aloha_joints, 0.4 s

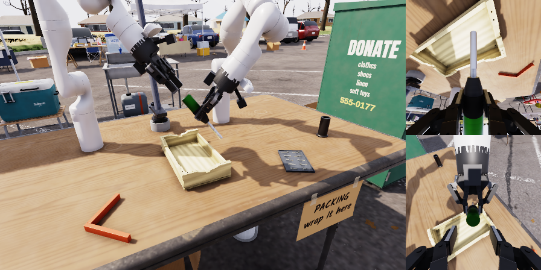R joints 34 2 7 116 -37 33 57, 418 -27 315, 31 53 -79, 86 -51 0, 58. L joints 14 35 0 86 -38 75 -59, 459 44 226, -31 -53 -79, 86 -50 0, 33. Camera 1073 -218 460, -83 35 -43, 41 91 -4
[0.240, 0.609, 0.002, 1.502, -0.656, 1.316, -1.021, 0.38, 0.596, 0.043, 0.119, 2.022, -0.643, 0.585, 1.001, 0.68]

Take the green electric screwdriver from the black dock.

[0.238, 0.608, 0.001, 1.501, -0.655, 1.318, -1.021, 0.27, 0.600, 0.054, 0.115, 2.022, -0.648, 0.571, 1.002, 0.68]
